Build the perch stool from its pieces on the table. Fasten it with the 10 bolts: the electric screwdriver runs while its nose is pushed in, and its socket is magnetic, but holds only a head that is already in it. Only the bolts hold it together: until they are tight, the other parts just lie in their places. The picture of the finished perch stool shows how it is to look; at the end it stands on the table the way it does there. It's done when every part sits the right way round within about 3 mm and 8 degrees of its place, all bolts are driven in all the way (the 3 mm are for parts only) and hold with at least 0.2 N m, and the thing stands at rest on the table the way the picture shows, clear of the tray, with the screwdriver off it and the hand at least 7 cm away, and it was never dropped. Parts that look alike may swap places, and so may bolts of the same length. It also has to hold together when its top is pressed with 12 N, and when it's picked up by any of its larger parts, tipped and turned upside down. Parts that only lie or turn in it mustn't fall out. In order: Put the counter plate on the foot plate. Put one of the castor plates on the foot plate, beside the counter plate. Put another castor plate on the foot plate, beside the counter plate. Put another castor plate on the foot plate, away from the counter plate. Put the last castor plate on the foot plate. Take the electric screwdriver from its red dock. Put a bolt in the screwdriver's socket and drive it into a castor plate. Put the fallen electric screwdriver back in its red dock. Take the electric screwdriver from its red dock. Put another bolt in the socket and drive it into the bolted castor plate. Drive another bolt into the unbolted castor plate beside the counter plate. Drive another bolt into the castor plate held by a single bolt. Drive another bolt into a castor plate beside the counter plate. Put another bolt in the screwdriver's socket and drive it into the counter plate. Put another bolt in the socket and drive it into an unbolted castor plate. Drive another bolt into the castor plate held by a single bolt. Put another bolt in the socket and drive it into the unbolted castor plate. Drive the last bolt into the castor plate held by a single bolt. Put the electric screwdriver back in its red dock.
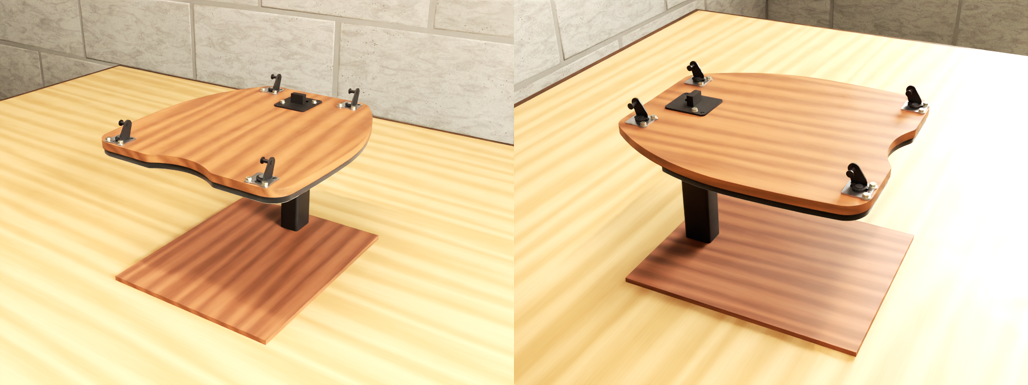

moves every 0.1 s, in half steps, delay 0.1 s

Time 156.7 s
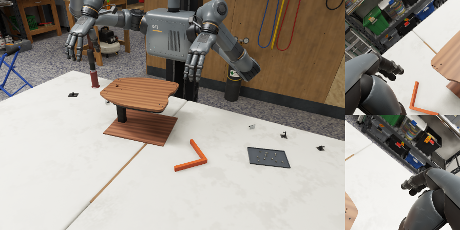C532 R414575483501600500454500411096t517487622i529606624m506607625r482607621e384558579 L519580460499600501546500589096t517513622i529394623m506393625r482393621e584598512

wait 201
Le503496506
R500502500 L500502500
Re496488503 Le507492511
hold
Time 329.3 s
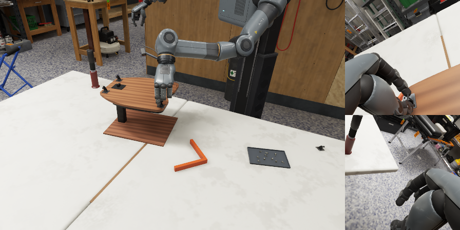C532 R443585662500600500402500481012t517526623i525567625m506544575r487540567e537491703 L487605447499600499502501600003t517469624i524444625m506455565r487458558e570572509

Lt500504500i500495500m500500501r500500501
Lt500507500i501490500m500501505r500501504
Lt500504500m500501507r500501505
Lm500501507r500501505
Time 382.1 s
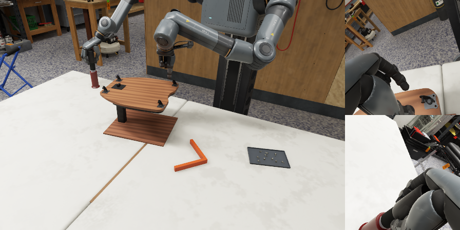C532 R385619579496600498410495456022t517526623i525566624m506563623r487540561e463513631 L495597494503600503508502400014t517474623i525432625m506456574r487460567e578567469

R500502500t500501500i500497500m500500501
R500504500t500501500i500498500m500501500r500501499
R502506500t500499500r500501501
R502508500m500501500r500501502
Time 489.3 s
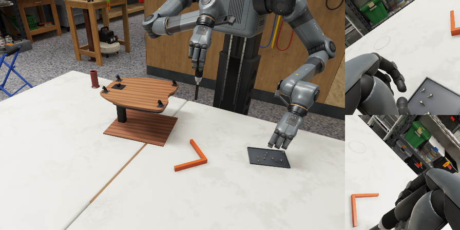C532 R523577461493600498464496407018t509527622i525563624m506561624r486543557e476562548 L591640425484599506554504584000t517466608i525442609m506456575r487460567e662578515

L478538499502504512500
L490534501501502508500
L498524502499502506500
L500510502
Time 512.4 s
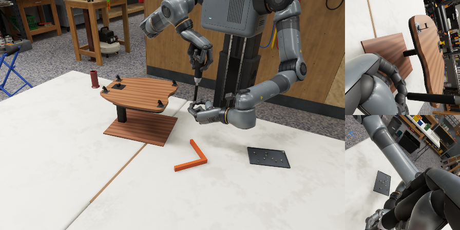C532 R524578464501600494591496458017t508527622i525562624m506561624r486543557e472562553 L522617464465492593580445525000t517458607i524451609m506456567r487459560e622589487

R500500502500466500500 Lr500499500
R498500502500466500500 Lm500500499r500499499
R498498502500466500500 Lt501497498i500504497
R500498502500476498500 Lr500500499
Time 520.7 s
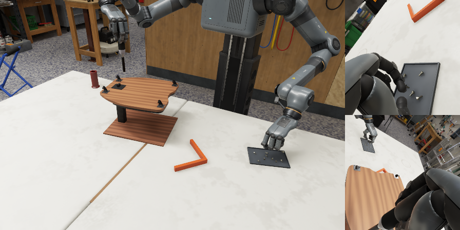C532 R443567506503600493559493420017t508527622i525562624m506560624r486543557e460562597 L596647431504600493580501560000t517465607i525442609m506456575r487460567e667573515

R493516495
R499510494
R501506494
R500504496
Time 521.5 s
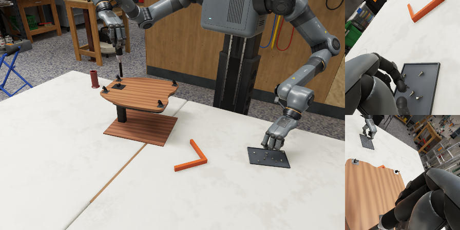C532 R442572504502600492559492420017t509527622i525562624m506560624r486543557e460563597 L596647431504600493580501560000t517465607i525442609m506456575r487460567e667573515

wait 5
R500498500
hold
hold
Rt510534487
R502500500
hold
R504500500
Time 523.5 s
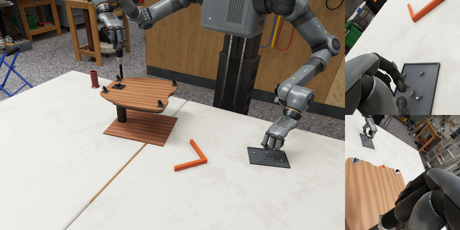C532 R442574504502600492559492420017t509527622i525562624m506560624r486543557e461563597 L596647431504600493580501560000t517465607i525442609m506456575r487460567e667573515

R502500500
hold
R500498500
hold
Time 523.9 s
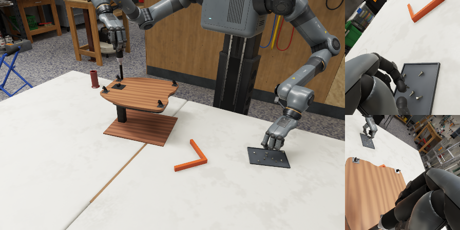C532 R442574504502600492559492420017t509527622i525562624m506560624r486543557e461564597 L596647431504600493580501560000t517465607i525442609m506456575r487460567e667573515

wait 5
R502500500
R502504500
R500508500
R500512500
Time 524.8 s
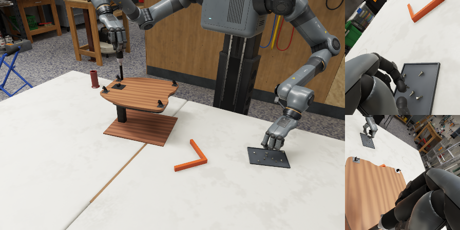C532 R442575504502600492559492420017t509527622i525562624m506560624r486543557e461564597 L596647431504600493580501560000t517465607i525442609m506456575r487460567e667573515

R502514500
R500518500
R498522500502500500500
R500522500
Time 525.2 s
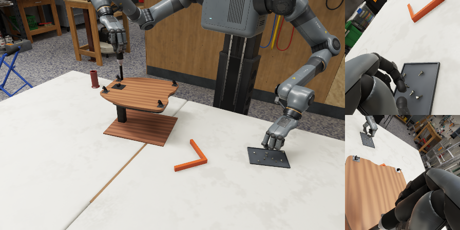C532 R442577504502600492559492420017t508528622i525562624m506560624r486543557e461564597 L596647432504600493580501560000t517465607i525442609m506456575r487460567e667573515

R500524502
R498528502
R496530501t512535486i499482493m500484492
hold
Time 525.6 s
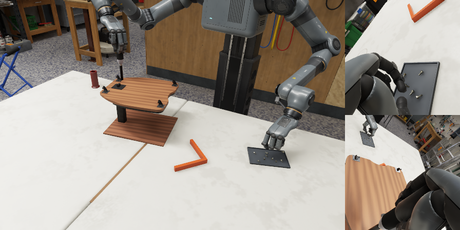C532 R442577504501600491559492420017t507528622i525562624m506560624r486543557e461565597 L596647432504600493580501560000t517465607i525442609m506456575r487460567e667573515

R496532501
hold
hold
hold
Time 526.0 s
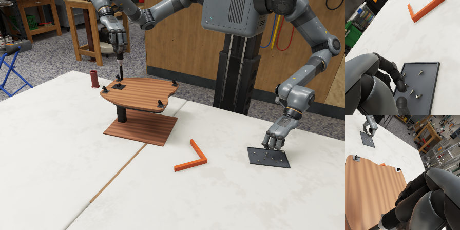C532 R443577504501600491560492420017t507528622i525562624m506560624r486543557e461565597 L596647432503600493580501560000t517465607i525442609m506456575r487460567e667573515

R496532500502500500500
hold
R496534501
R494534501
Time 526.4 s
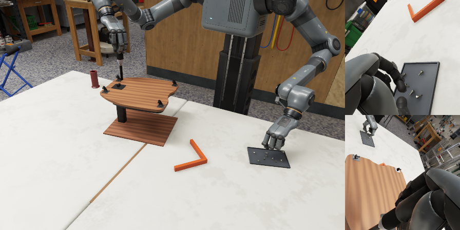C532 R443577504500600490560492420016t506528621i525562624m506560624r486543557e462565598 L596647432503600493580501560000t517465607i525442609m506456575r487460567e667573515

R494532501502502500500
R494534499
hold
hold
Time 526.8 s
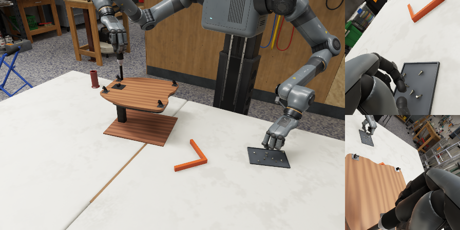C532 R442577504500599490559492420017t507528622i525562624m506560624r486543557e462565598 L596647432503600493580501560000t517465607i525442609m506456575r487460567e667573515

hold
R494532501
hold
hold
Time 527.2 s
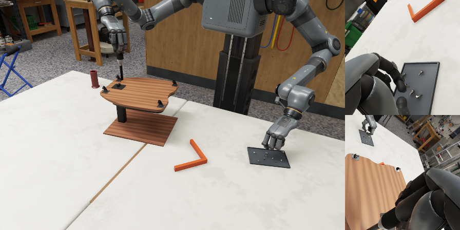C532 R442577504500600490559492420017t507528622i525562624m506560624r486543557e462565598 L596647432503600493580501560000t517465607i525442609m506456575r487460567e667573515

R496532500
Rm500485492
R496534500
hold
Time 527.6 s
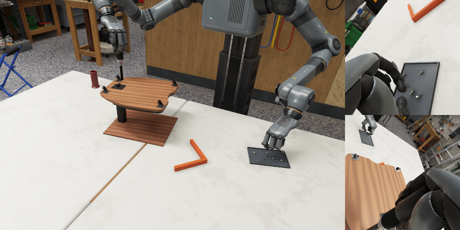C532 R442577504500599490559492420017t507528622i525562624m506560623r486543557e462565598 L596647432503600493580501560000t517465607i525442609m506456575r487460567e667573515

hold
R494532501
hold
hold
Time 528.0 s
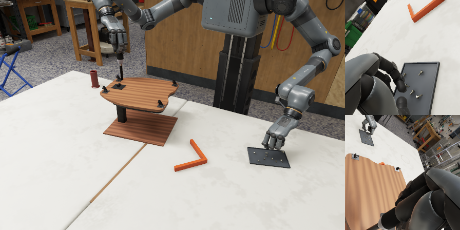C532 R442577504500600490559492420017t508528622i525562624m506560623r486543557e462565598 L596647432504600493580501560000t517465607i525442609m506456575r487460567e667573515

R496534500
hold
hold
R496532501
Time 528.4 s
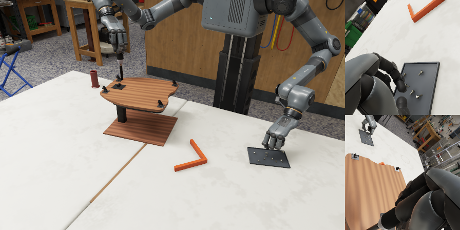C532 R442577504499599490559492420017t508528622i525562624m506560623r486543557e462565598 L596647432503600493580501560000t517465607i525442609m506456575r487460567e667573515

hold
hold
R496534501
hold
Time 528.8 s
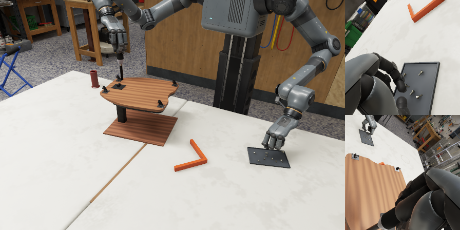C532 R442577504499599490559492420017t508528622i525562624m506560623r486543557e462565598 L596647432504600493580501560000t517465607i525442609m506456575r487460567e667573515

hold
R494534499
hold
hold
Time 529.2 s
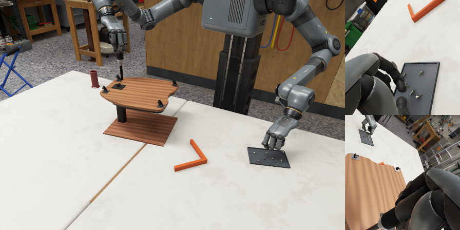C532 R442577503499599490559492420017t508528622i525562624m506560623r486543557e462565598 L596647432503600493580501560000t517465607i525442609m506456575r487460567e667573515

hold
hold
hold
hold
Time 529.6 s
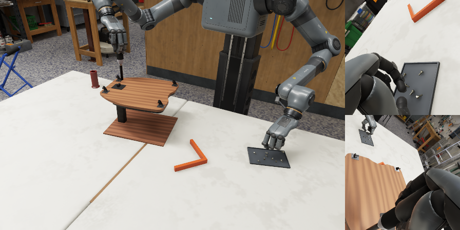C532 R442577503499599490559492420017t508528622i525562624m506559623r486543557e462565598 L596647432503600493580501560000t517465607i525442609m506456575r487460567e667573515

R496532501
hold
R496534501
hold
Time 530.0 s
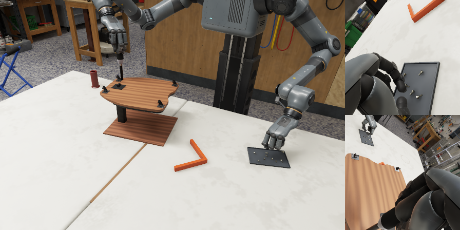C532 R442577504499599490559492420017t508528622i525562624m506559623r486543557e462565598 L596647432504600493580501560000t517465607i525442609m506456575r487460567e667573515

hold
hold
hold
hold
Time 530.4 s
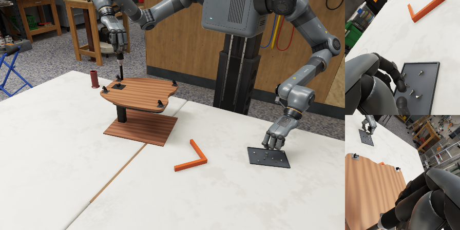C532 R442577504499599490559492420017t508528622i525562624m506559623r486543557e462565598 L596647432503600493580501560000t517465607i525442609m506456575r487460567e667573515

Re501496512
hold
hold
hold
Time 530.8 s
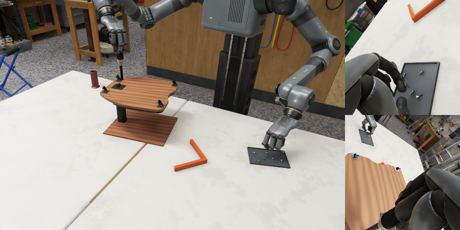C532 R442577504499599490559492420017t508528622i525562624m506559623r486543557e461564599 L596647432504600493580501560000t517465607i525442609m506456575r487460567e667573515

hold
hold
hold
hold
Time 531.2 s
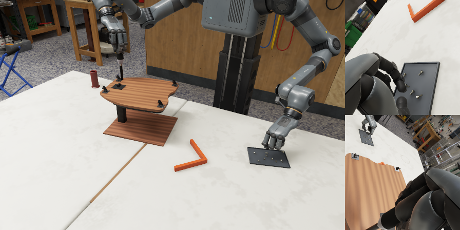C532 R442577504499599490559492420017t508528622i525562624m506559623r486543557e461564599 L596647432503600493580501560000t517465607i525442609m506456575r487460567e667573515

hold
hold
hold
hold
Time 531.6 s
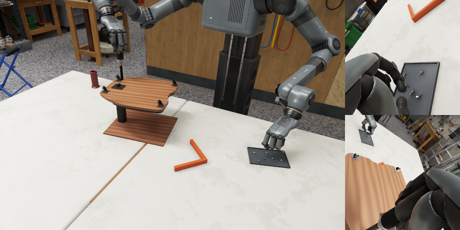C532 R442577504499599490559492420016t508528622i525563624m506559623r486543557e461564599 L596647432503600493580501560000t517465607i525442609m506456575r487460567e667573515

hold
hold
hold
hold
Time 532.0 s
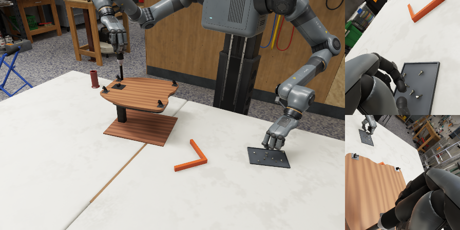C532 R442577504499599490559492420016t508528622i525562624m506559623r486543557e461564599 L596647432503600493580501560000t517465607i525442609m506456575r487460567e667573515

hold
hold
hold
hold
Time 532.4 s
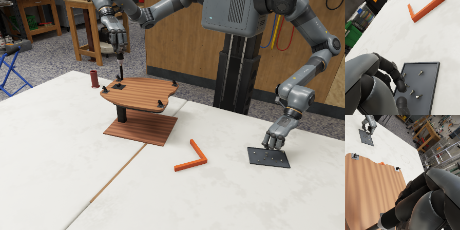C532 R442577504499599490559492420016t508528622i525563624m506559623r486543557e461564599 L596647432503600493580501560000t517465607i525442609m506456575r487460567e667573515

hold
hold
hold
hold
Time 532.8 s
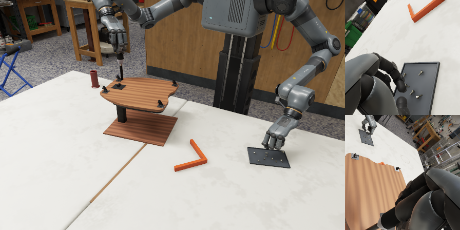C532 R442577504499599490559492420016t508528622i525563624m506559623r486543557e461564599 L596647432503600493580501560000t517465607i525442609m506456575r487460567e667573515

hold
hold
hold
hold
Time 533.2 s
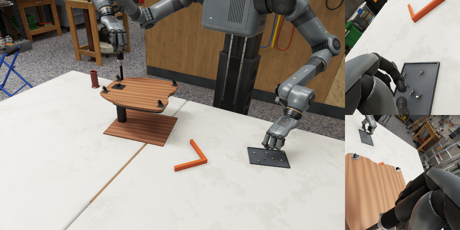C532 R442577504499599490559492420016t508528622i525563624m506559623r486543557e461564599 L596647432504600493580501560000t517465607i525442609m506456575r487460567e667573515

hold
hold
hold
hold
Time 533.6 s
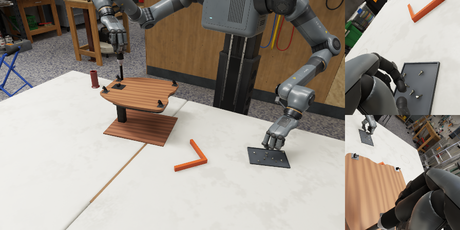C532 R442577503499599490559492420016t508528622i525563624m506559623r486543557e461564599 L596647432504600493580501560000t517465607i525442609m506456575r487460567e667573515

hold
hold
hold
R496534501
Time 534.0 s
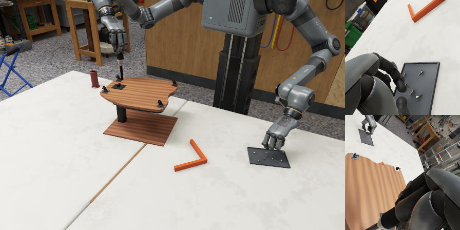C532 R442577503499599490559492420016t508528622i525563624m506559623r486543557e461564599 L596647432503600493580501560000t517465607i525442609m506456575r487460567e667573515

hold
hold
hold
hold
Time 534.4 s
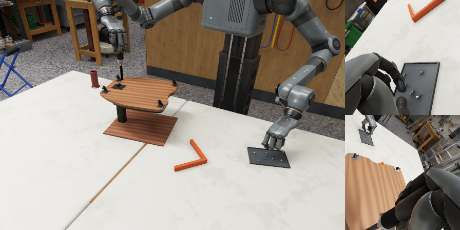C532 R442577503499599490559492420016t508528622i525563624m506559623r486543557e461564599 L596647432503600493580501560000t517465607i525442609m506456575r487460567e667573515

hold
hold
hold
hold
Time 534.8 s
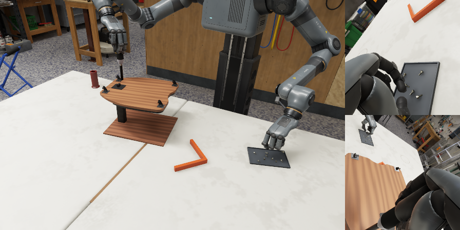C532 R442577503499599490559492420016t508528622i525563624m506559623r486543557e461564599 L596647432503600493580501560000t517465607i525442609m506456575r487460567e667573515

hold
hold
hold
hold
